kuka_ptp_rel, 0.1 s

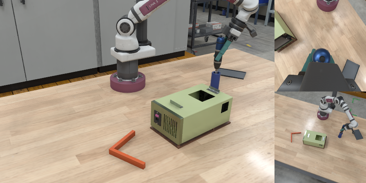R joints -52 46 67 -38 111 141, 255 313 170, -25 -35 -90, -82 57 0, 33. Camera 1120 -579 583, -78 44 -44, 49 87 0

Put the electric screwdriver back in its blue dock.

PTP_REL {A1 0.00, A2 0.43, A3 0.50, A4 0.63, A5 -1.29, A6 0.65}
GRIP(0.3)
